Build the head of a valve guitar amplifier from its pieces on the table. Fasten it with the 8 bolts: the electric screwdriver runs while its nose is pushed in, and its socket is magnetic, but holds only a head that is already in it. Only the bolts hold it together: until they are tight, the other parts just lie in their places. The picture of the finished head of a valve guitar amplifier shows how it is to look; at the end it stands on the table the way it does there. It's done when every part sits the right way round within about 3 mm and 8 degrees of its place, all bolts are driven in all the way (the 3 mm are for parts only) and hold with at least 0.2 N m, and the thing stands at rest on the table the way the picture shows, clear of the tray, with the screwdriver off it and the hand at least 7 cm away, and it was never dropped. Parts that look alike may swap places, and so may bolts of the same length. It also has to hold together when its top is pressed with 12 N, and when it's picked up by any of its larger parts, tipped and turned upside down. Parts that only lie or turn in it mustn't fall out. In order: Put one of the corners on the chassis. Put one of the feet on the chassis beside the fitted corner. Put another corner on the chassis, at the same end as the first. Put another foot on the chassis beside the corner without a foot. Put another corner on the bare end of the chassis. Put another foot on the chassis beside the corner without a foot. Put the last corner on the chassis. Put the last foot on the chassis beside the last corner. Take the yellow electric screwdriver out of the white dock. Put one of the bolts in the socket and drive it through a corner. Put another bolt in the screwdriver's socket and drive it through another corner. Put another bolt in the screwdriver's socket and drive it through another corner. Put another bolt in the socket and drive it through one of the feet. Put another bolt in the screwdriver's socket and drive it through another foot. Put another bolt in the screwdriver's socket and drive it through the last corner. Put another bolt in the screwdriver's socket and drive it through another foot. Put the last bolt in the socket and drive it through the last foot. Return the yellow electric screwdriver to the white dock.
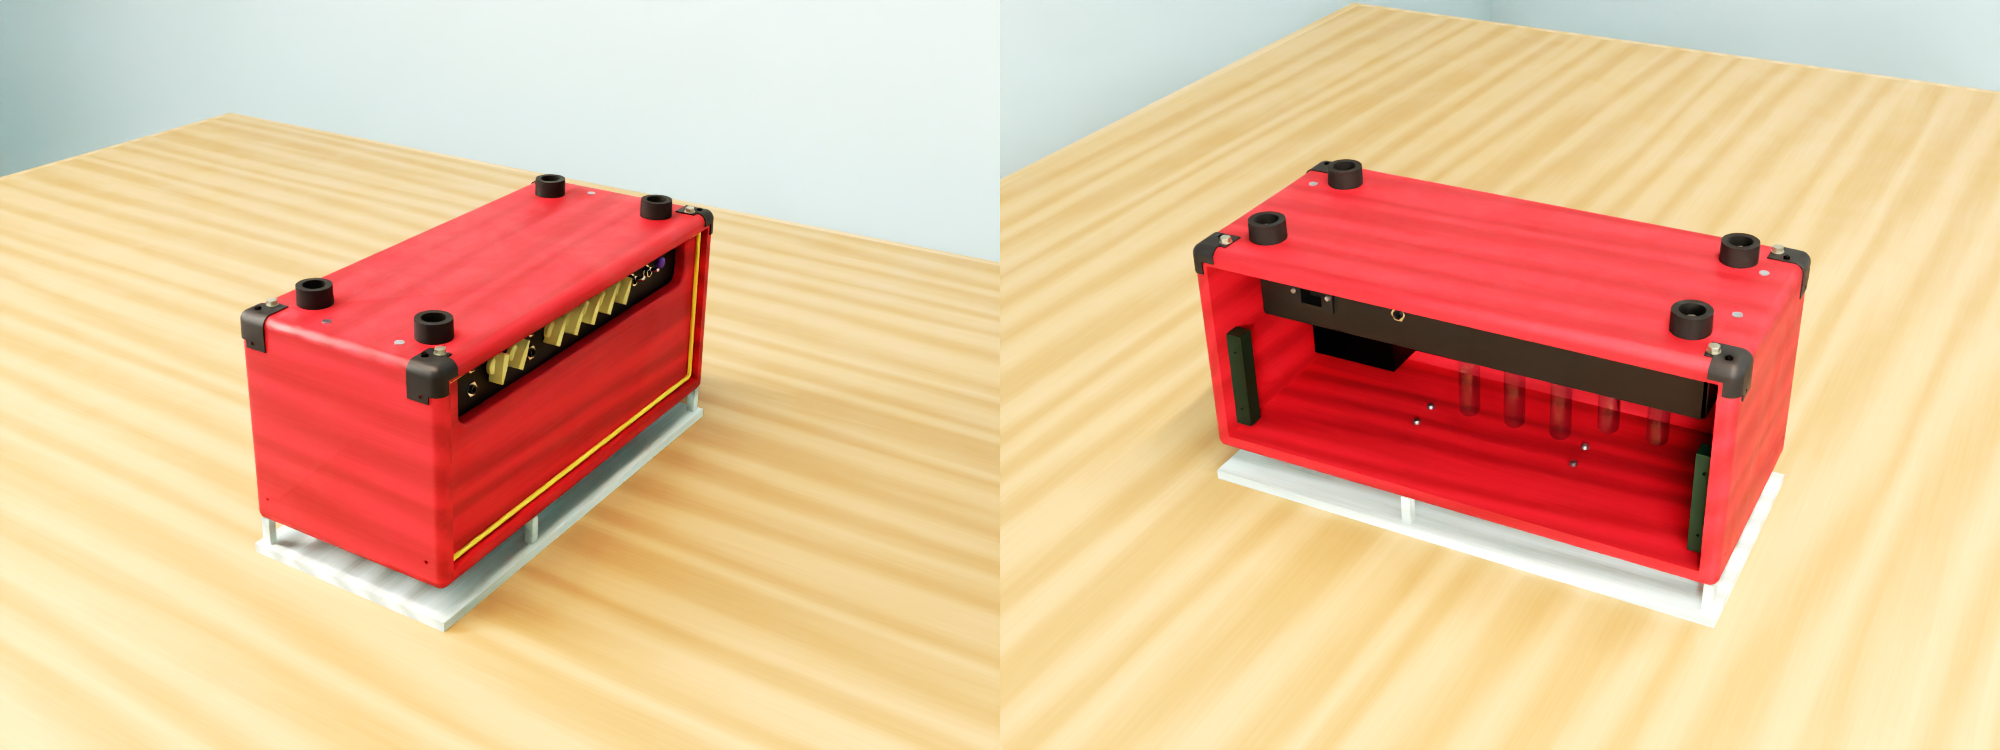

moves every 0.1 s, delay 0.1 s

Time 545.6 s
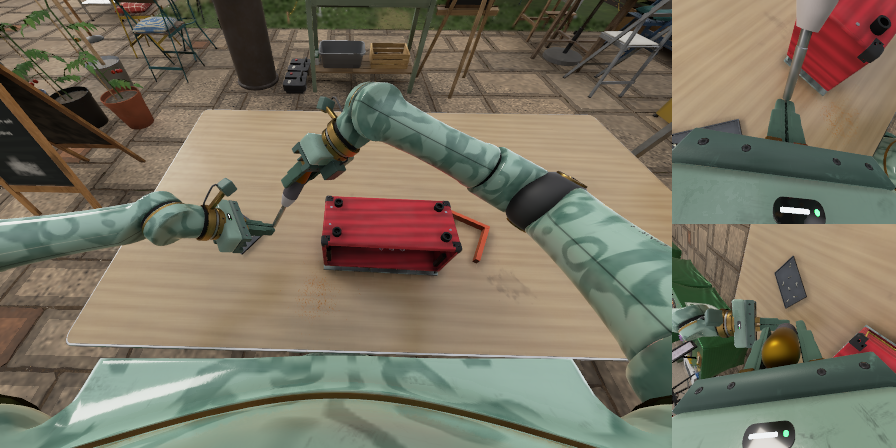C557 R479585336430572500556555562034e580562303 L463615325561572533548500412001e373549270 E500557

R499500498508486505500
R499499498508486505500
R498498498509486505500
R498499497509486505500
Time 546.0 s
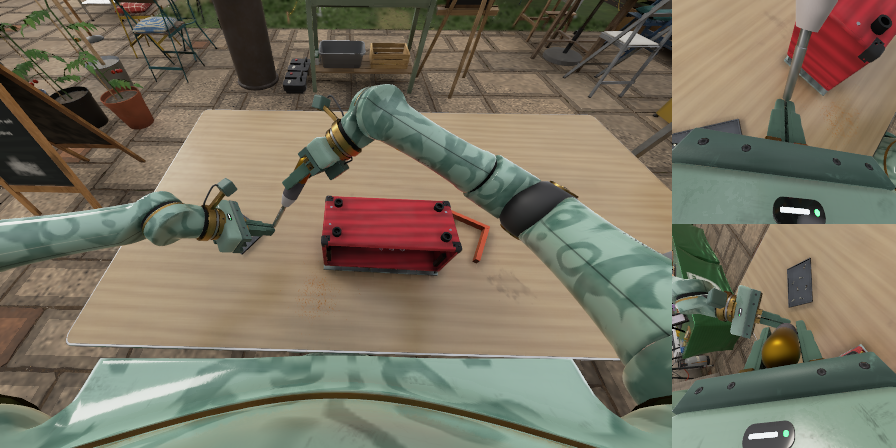C557 R478585336426567493537549579034e579566302 L463615325561572533548500412002e373549270 E500557

R499499497508486505500
R499499497508486505500
R499499498508486505500
R500500498508486505500
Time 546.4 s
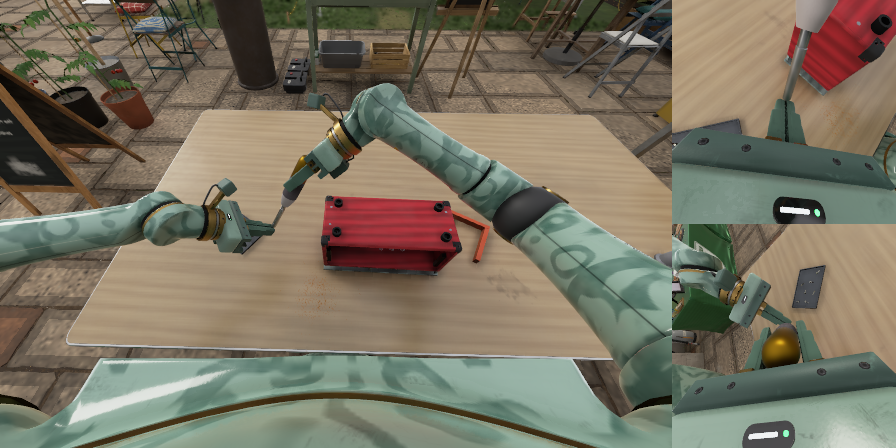C557 R478585335424563486516540590034e577568301 L463615325561572533548500412002e373549269 E500557

R500500497508486505500
R499500497507490503500
R499500498503495501500
hold
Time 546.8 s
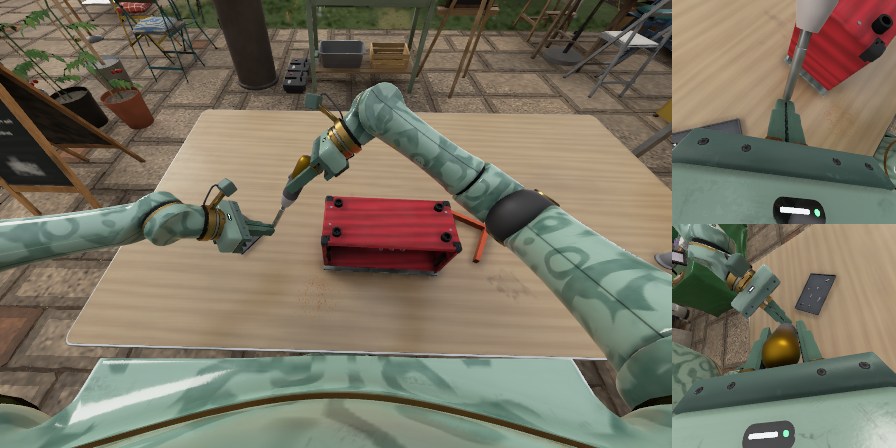C557 R478585335423560480498530595034e575569301 L463615325561572533548500412001e373549269 E500557

hold
R500500499500500500500
hold
hold
Re504493503
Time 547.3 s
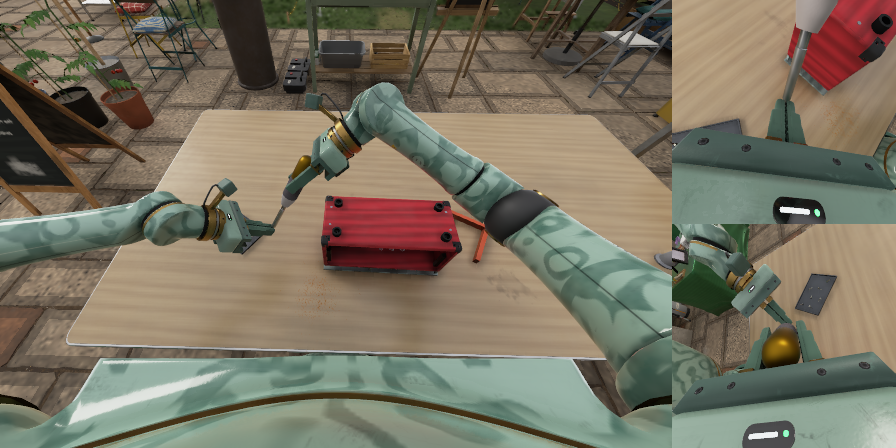C557 R478585335423560479498530595034e574569301 L463615325561572533548500412001e373549270 E500557

hold
hold
hold
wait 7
L501499500500500500506
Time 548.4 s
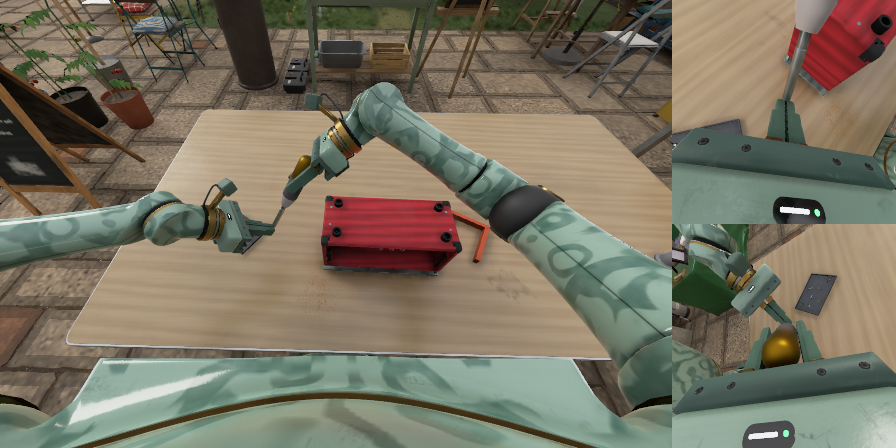C557 R478585335423560479498530595034e575568302 L463615325561572533548500412001e373549270 E500557

hold
L500500499500500500506
hold
R500498499 L499500499
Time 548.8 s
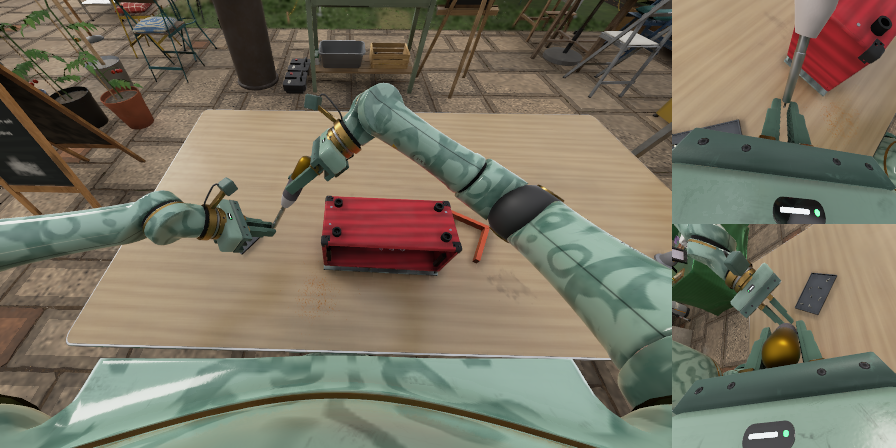C557 R478585335423560479498530595034e575568302 L463615325561572533548500412011e373549270 E500557

L498499498
L496497496
L493494493
L490493492
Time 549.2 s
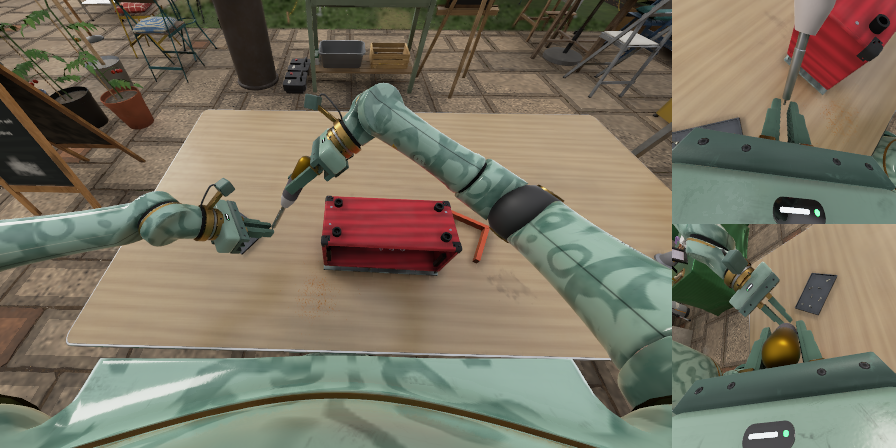C557 R478585334423560479498530595034e575568302 L462614324561572533548500412011e372549269 E500557

L489493493
L492495495
L496497497
L499499499
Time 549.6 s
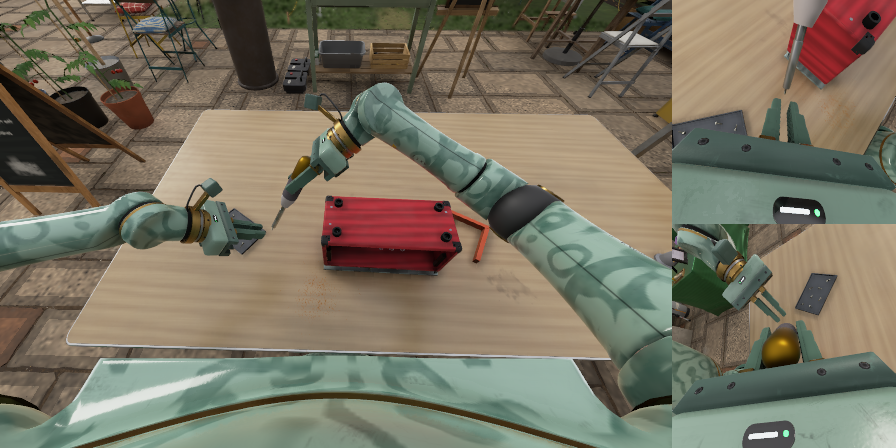C557 R478585335423560479498530595034e575568302 L458612322561572533548500412011e370546264 E500557

hold
hold
hold
hold
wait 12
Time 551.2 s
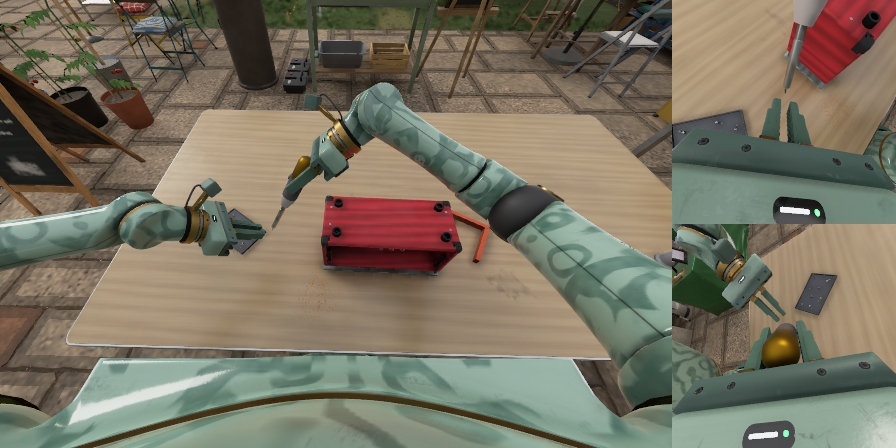C557 R478585334423560479498530595034e575568302 L458612322561572533548500412011e370546264 E500557

hold
hold
hold
hold
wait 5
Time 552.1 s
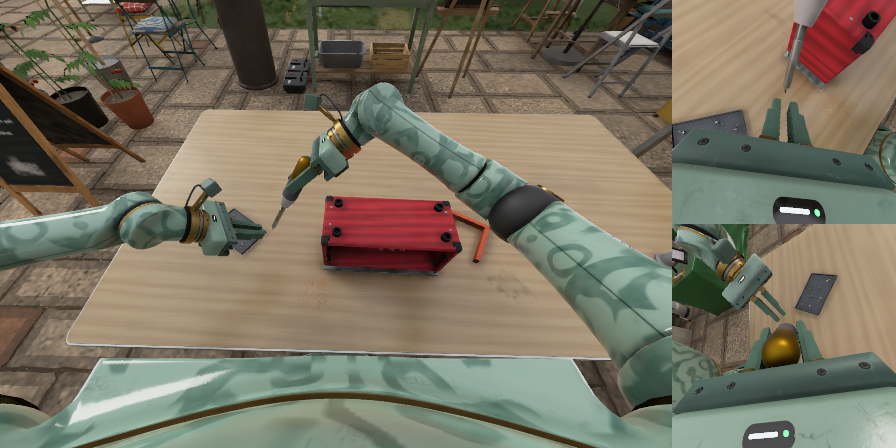C557 R478585334423560479498530595034e575568302 L458612322561572533548500412011e370546264 E500557

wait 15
R501498499 L500500500500499500500
R503494500501501498500 L497502502498496501500
R507489502503501495500 L494505505495493502500
R512482504505502490500 L490510510491487504500
R518475507507504485500 L487515515488480506500
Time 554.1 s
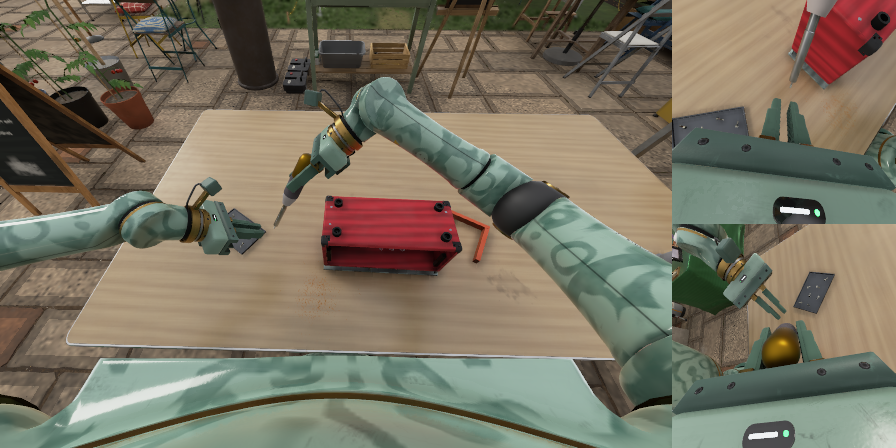C557 R479583335425563481500528596034e576565303 L457613323558574534552498415011e370546265 E500557

R525469510509505480500 L484519517484475508500
R530466511510505478500 L481521519482471510500
R530471511510505478500 L479522520481470510500
R526479510509505480500 L479523519481469510500e520505530
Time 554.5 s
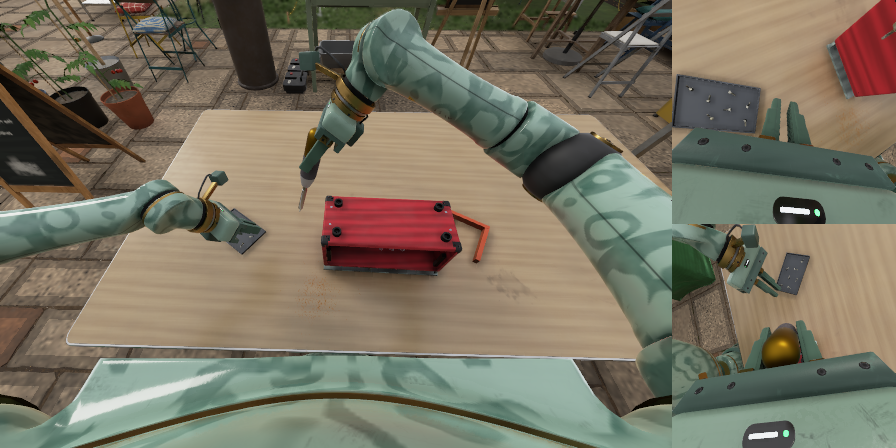C557 R489572339445583495512515598034e580547308 L450621330537587532579489440011e374550272 E500557

R519488507507504485500 L480522518481469511500
R513495504505502491500 L481519518481470511500
R507500502503501495500 L483518515483473509500
R502501501 L486517512485477508500
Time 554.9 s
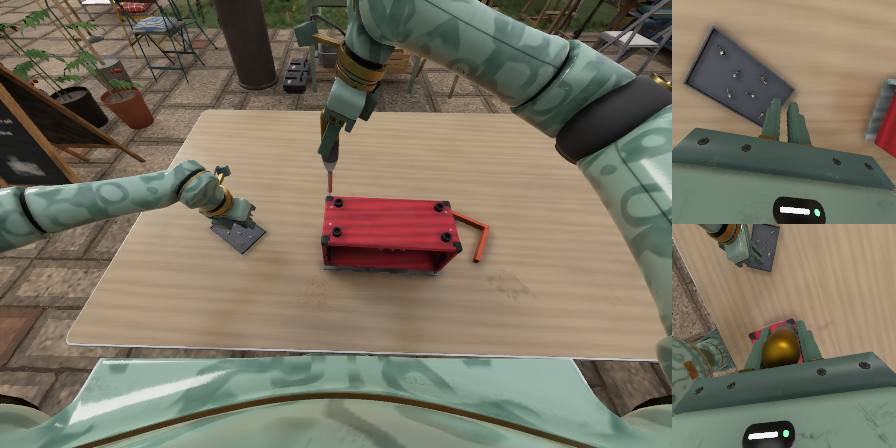C557 R498566342465593507520500598034e581534309 L442631339512598516598491484011e384552284 E500557

R499500499 L489515508489483506500
L492512505493488504500
L496508501
L499504500499498501500
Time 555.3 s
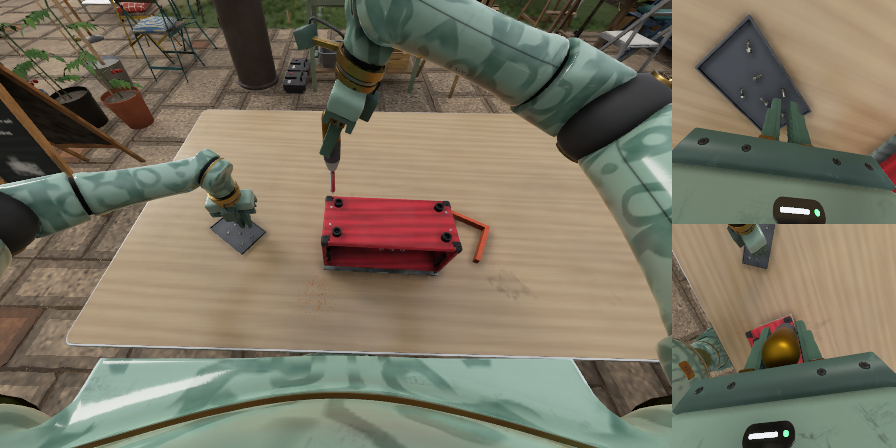C557 R498567342467594508520499598034e580533309 L437637343501600500599499512011e392555291 E500557

hold
hold
hold
hold
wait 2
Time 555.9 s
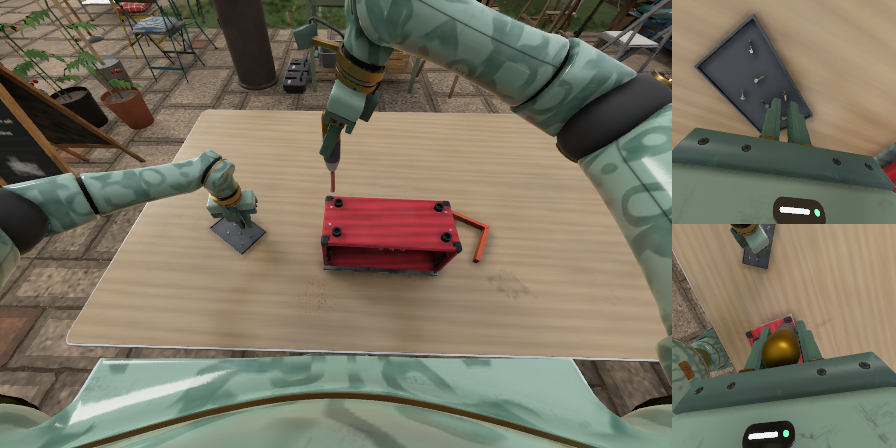C557 R498567342467594508520499598034e580533309 L436639343500600499599500514011e393555292 E500557

hold
hold
hold
hold
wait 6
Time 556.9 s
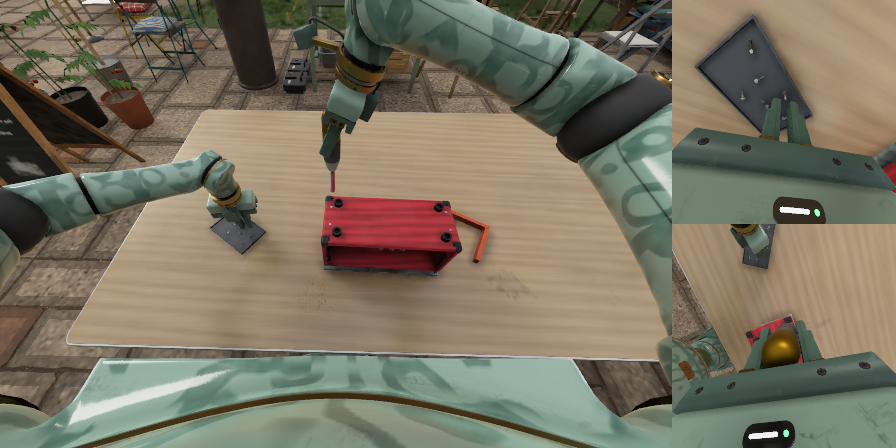C557 R498567342467594508520499598034e580533309 L436639343500600499599500514011e393555292 E500557

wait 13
R500500499
R499503498
R499504498
R499504498
R499504498
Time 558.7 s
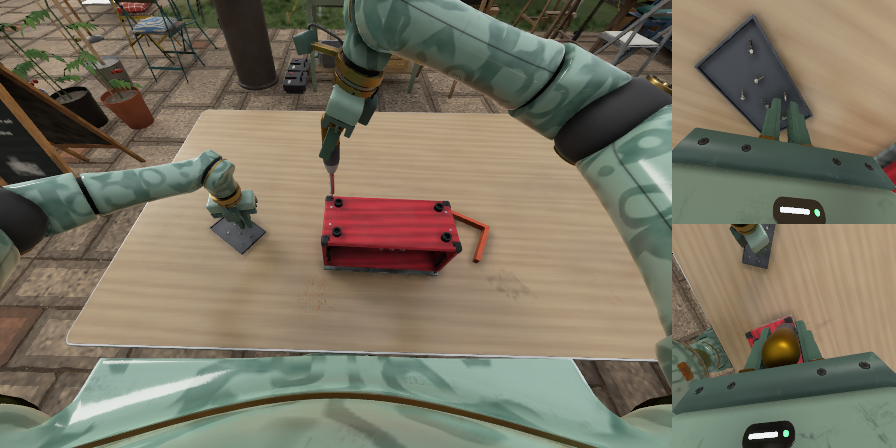C557 R498569342467594508520499598034e580534309 L436639343500600499599500514011e393555292 E500557

R500503499
hold
R501499499
hold
hold
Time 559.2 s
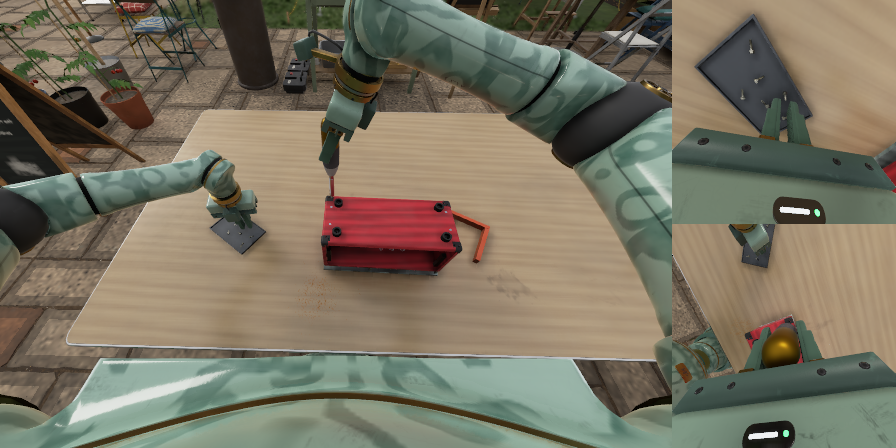C557 R498570342467594508520499598034e580536309 L436639343500600499599500514011e393555292 E500557

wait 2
R500499500
hold
R500500500
R500501500
R500501500
R500501499
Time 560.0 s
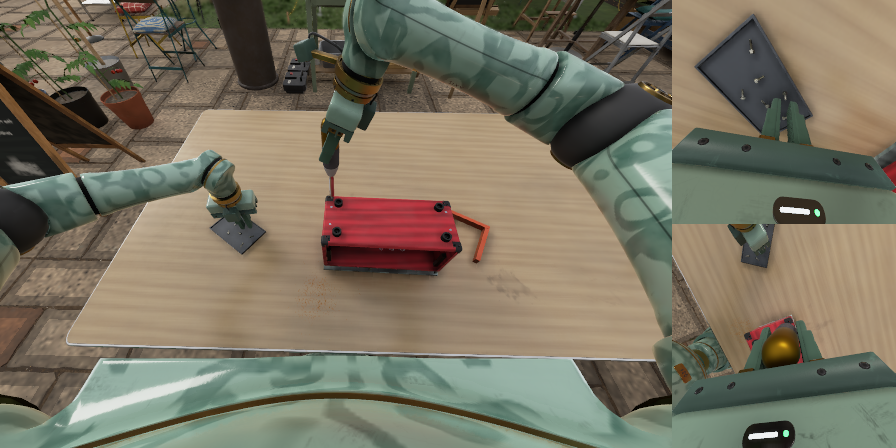C557 R498571342467594508520499598034e580536309 L436639343500600499599500514011e393555292 E500557

R500502499
R500502499
R500501499
R500501498
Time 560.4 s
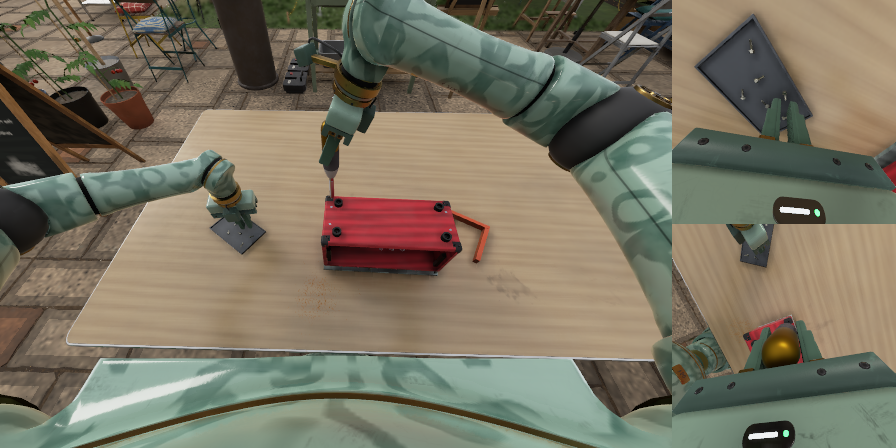C557 R498572342467594508520499598034e580537309 L436639343500600499599500514011e393555292 E500557

R500502498
R500498499
hold
hold
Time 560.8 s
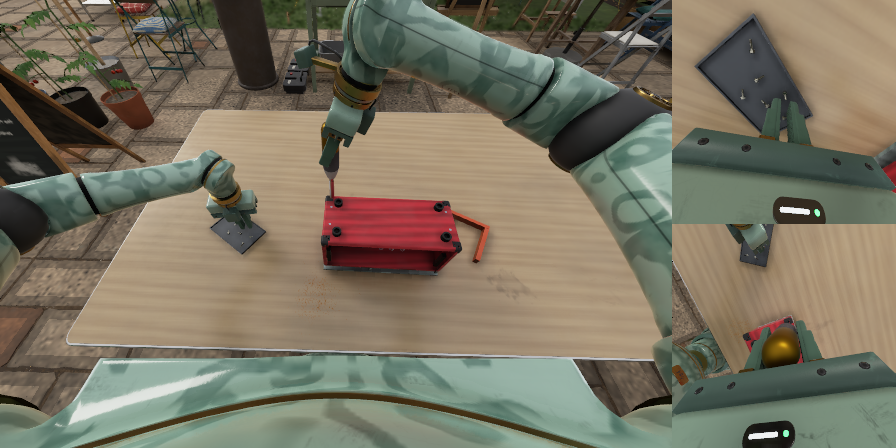C557 R498572342467594508520499598034e580537309 L436639343500600499599500514011e393555292 E500557

R500499499
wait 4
R500499499
R500500499
R500501499
R500503499
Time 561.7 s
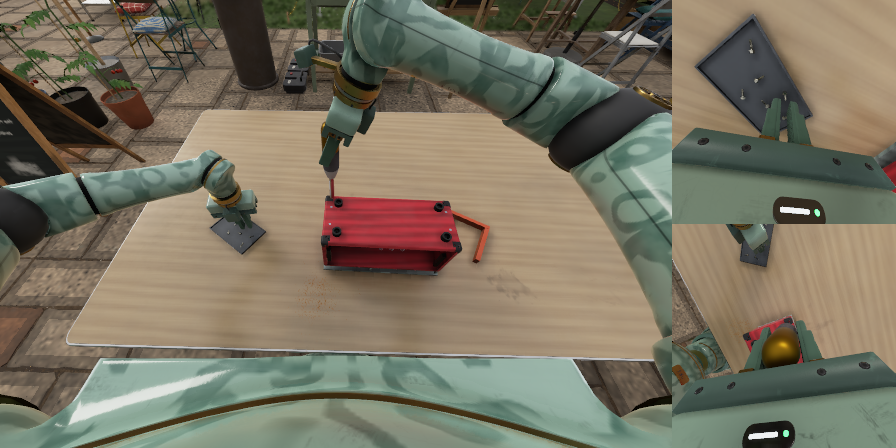C557 R498572342467594508520499598034e580537309 L436639343500600499599500514011e393555292 E500557

R500505500
R500505500
hold
hold
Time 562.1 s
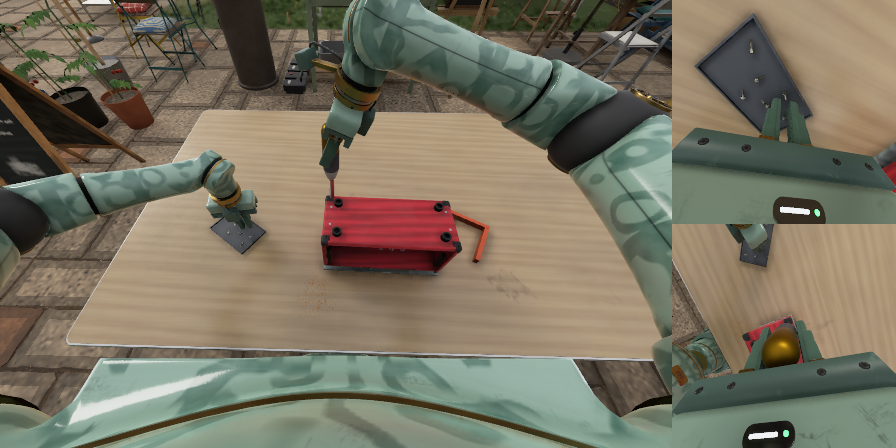C557 R498573342467594508520499598034e580538309 L436639343500600499599500514011e393555292 E500557

hold
hold
hold
R500504499
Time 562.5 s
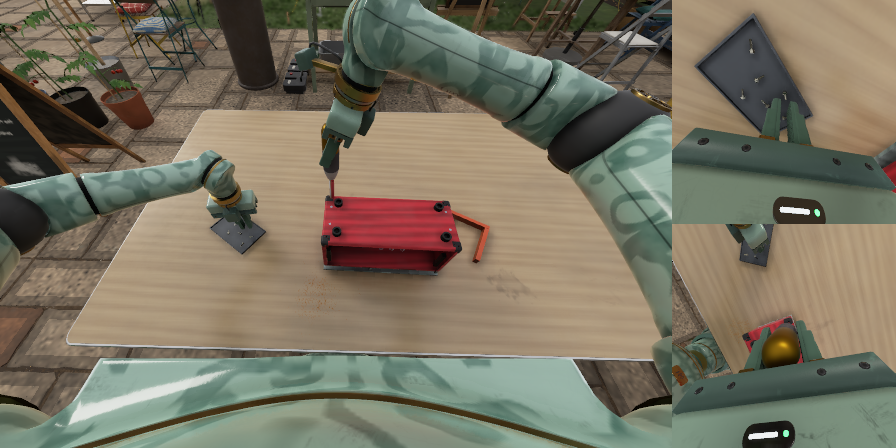C557 R498573342467594508520499598034e580538309 L436639343500600499599500514011e393555292 E500557

hold
hold
hold
hold
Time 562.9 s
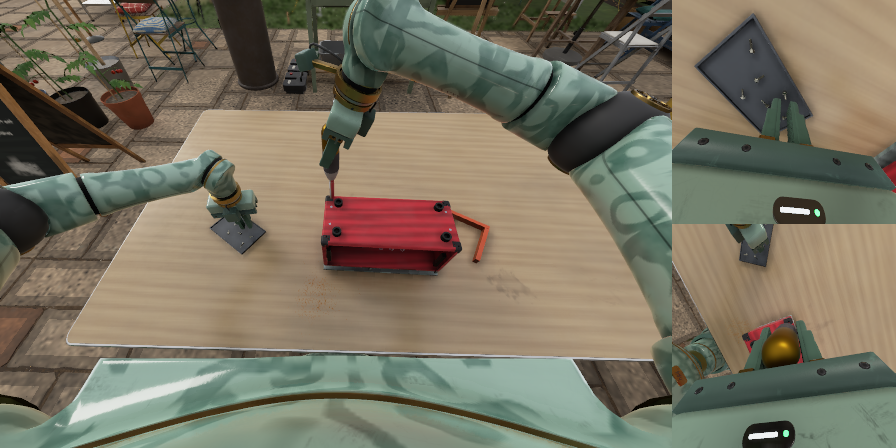C557 R498573342467594508520499598034e581538309 L436639343500600499599500514011e393555292 E500557

hold
hold
hold
R500503500
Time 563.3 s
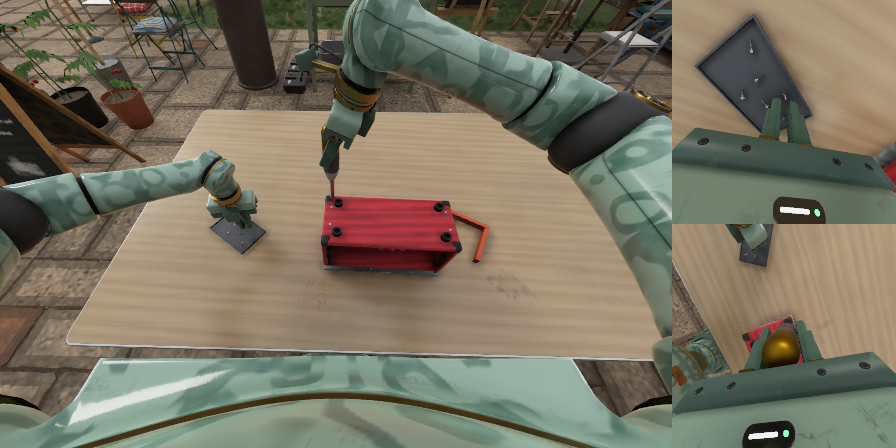C557 R498573342467594508520499598034e581538309 L436639343500600499599500514011e393555292 E500557

hold
hold
R499504499
hold
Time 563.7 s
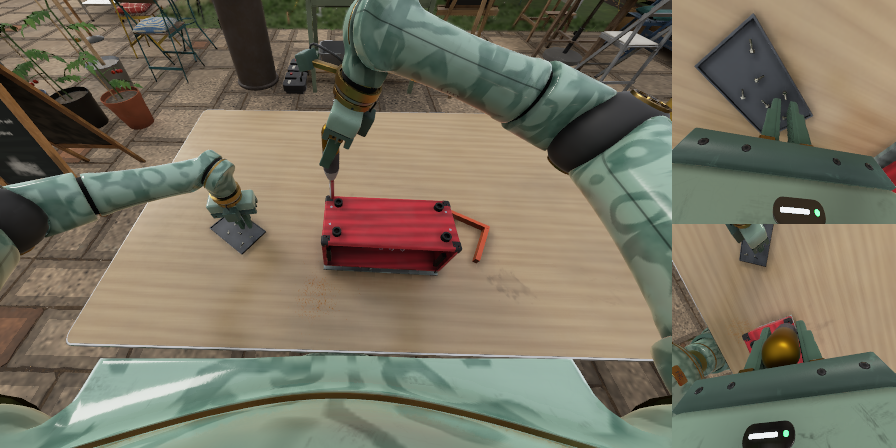C557 R498574342467594508520499598034e581538309 L436639343500600499599500514011e393555292 E500557

hold
hold
R499503499499500501500
hold
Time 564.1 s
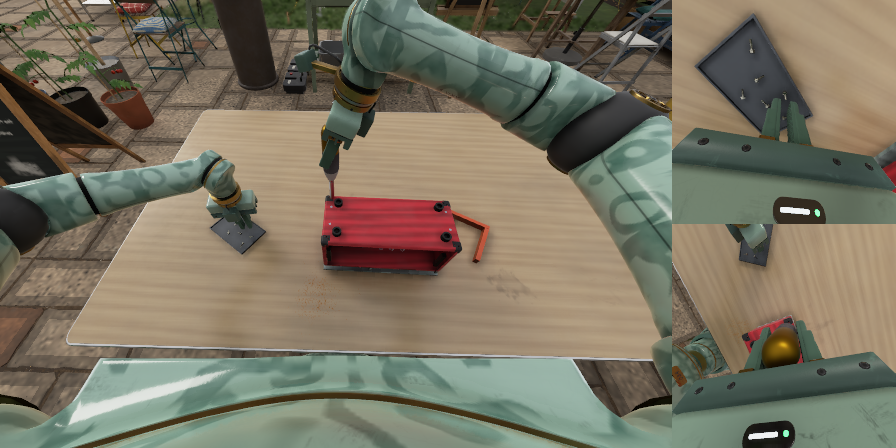C557 R498574342467594508520499598034e580538309 L436639343500600499599500514011e393555292 E500557

hold
R499504499
hold
R499503499
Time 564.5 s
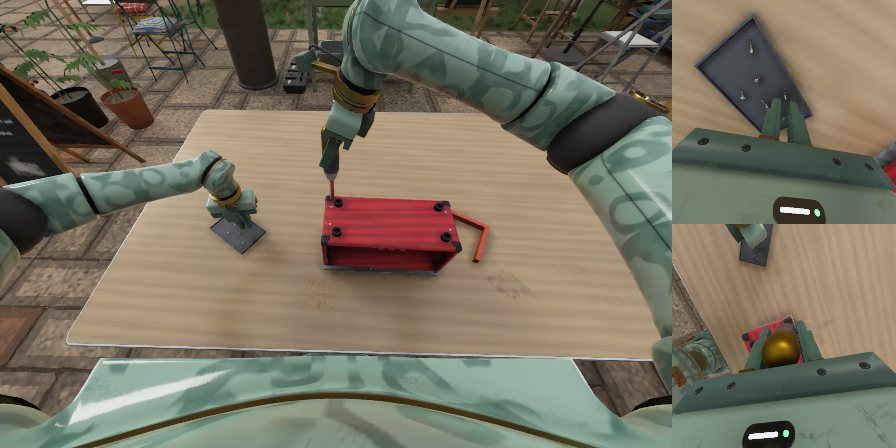C557 R498574342467594508520499598034e580538309 L436639343500600499599500514011e393555292 E500557

hold
hold
hold
hold
